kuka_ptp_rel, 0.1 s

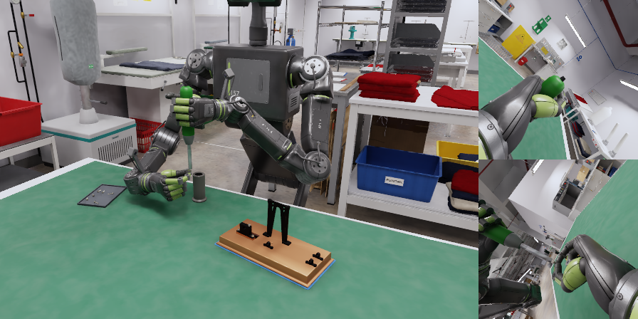R joints 23 17 -29 72 131 -64 -4, 449 2 139, -49 83 25, 86 50 3, 0, tips 18 39 107, 19 51 108, 7 45 64, -10 43 57, -22 41 51. L joints 33 14 -51 126 -25 -55 134, 481 -62 342, 48 -87 6, -86 -49 -12, 0, tips 35 -63 103, 20 -36 71, 5 -35 70, -9 -30 66, -21 -29 64. Torso joints 389. Base. Camera 1270 567 562, -83 -42 -36, -46 89 1

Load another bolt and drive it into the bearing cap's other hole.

R: PTP_REL {A1 0.17, A2 -0.03, A3 0.02, A4 -0.06, A5 -0.05, A6 -0.01, A7 0.00}
R: GRIP(0.3)
